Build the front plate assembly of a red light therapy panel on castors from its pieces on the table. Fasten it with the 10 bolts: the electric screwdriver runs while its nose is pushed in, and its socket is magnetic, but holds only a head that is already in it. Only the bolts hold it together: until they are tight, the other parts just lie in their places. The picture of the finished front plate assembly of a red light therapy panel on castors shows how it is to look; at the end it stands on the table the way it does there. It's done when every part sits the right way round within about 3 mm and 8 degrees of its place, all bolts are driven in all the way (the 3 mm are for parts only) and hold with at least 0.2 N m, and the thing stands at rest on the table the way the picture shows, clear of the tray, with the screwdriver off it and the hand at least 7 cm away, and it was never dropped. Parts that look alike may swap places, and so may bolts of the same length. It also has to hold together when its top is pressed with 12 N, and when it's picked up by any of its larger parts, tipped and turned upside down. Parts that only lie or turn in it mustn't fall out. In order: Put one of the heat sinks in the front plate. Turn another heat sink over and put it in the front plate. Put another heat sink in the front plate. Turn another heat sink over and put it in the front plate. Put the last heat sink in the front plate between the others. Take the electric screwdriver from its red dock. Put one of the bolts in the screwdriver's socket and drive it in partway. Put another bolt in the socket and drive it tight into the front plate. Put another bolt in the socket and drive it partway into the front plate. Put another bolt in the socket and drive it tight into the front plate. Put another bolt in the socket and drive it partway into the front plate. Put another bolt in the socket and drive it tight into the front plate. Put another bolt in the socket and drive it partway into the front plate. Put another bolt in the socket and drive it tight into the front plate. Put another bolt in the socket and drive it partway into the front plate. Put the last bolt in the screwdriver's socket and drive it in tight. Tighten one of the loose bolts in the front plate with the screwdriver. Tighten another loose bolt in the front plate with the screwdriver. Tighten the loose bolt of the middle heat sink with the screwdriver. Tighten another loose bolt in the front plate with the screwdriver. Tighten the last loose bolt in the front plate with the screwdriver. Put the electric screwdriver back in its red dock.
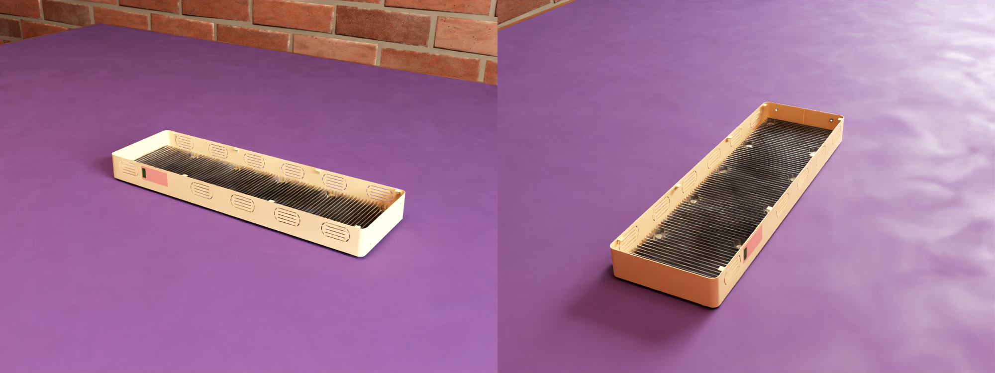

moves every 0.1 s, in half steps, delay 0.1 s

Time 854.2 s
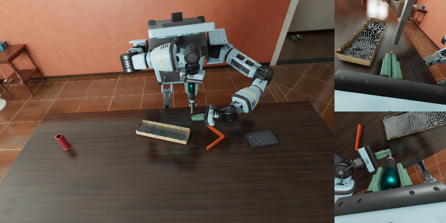C544 R521658445500600499407500536034e447616462 L521704445410535525526500596002e625665482

R499518502500540500500
R499512502500536500500
R500506500500524500500
R500504500500510500500
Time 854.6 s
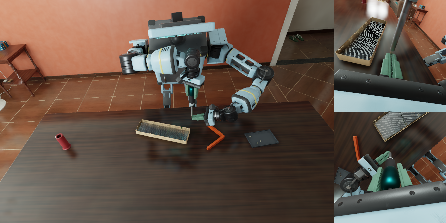C544 R520663445499600499421500561034e446617462 L521704445410535525526500596002e625665482

R500502500500492500500
R500502500500474500500
R500500500500454500500
R499498502500436500500
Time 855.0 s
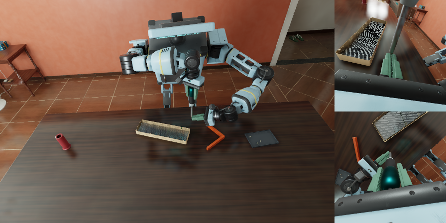C544 R520664445500600499418500558034e446618462 L521704445410535525526500596001e625665482

R499498502500428500500
R500498500500428500500
R500500500500428500500
R500500500500428500500
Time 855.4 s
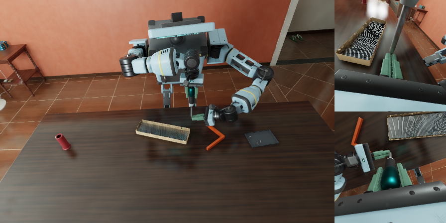C544 R520663445500600499400500510034e445621461 L521704445410535525526500596002e625665482

R500500500500428500500
R500498500500428500500
R502500501500442500500
R502500501500462500500
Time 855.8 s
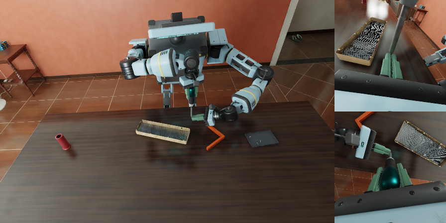C544 R520664445501600499410500456034e445623460 L521704445410535525526500596002e625665482

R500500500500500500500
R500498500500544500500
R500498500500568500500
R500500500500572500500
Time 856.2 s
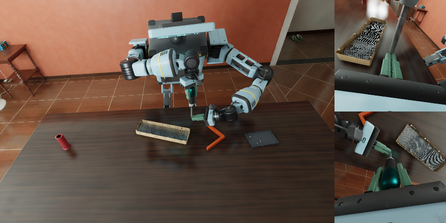C544 R520664445501600499411500455034e445623460 L521704445410535525526500596002e625665482

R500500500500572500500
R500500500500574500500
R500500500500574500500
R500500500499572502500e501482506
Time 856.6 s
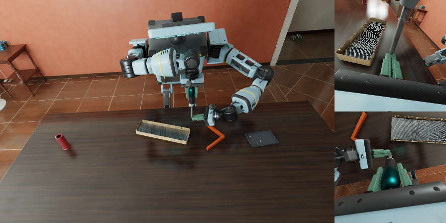C544 R520664445500600499400500509034e446621461 L521704445410535525526500596002e625665482

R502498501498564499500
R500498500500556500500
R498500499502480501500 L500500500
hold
